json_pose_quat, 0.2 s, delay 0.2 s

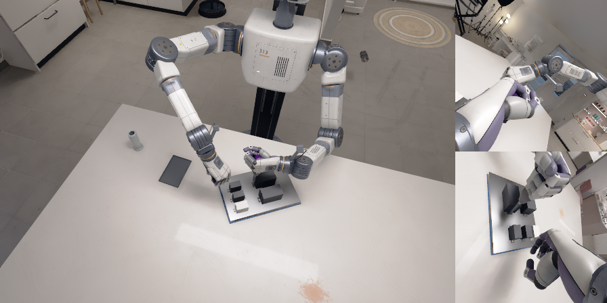R 600 -91 890, 12 -21 -97, 15 97 -19, 4, tips 17 33 106, 18 61 108, 6 43 74, -10 40 66, -21 39 60. L 488 -11 984, -48 -88 -3, -87 48 -9, 0, tips 34 -65 102, 20 -39 69, 6 -37 70, -9 -33 68, -21 -31 67. Base. Camera 1045 81 1784, -54 -16 -83, -30 95 2
{"right": {"position": [0.600, -0.091, 0.890], "rotation": [0.068, 0.071, 0.990, -0.099], "gripper": 0.004, "thumb": [0.017, 0.033, 0.106], "index": [0.018, 0.061, 0.108], "middle": [0.006, 0.043, 0.074], "ring": [-0.010, 0.040, 0.066], "little": [-0.021, 0.039, 0.060]}, "left": {"position": [0.488, -0.011, 0.984], "rotation": [0.582, 0.340, -0.634, 0.380], "gripper": 0.000, "thumb": [0.034, -0.065, 0.102], "index": [0.020, -0.039, 0.069], "middle": [0.006, -0.037, 0.070], "ring": [-0.009, -0.033, 0.068], "little": [-0.021, -0.031, 0.067]}, "base": [0.000, 0.000, 0.000]}

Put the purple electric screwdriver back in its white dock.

{"right": {"position": [0.601, -0.091, 0.889], "thumb": [0.017, 0.033, 0.107], "middle": [0.005, 0.044, 0.074], "ring": [-0.010, 0.041, 0.066]}, "left": {"position": [0.490, -0.012, 0.999], "rotation": [0.585, 0.331, -0.632, 0.386], "thumb": [0.032, -0.070, 0.100], "index": [0.020, -0.044, 0.057], "middle": [0.006, -0.043, 0.057], "ring": [-0.011, -0.043, 0.050], "little": [-0.022, -0.041, 0.048]}}
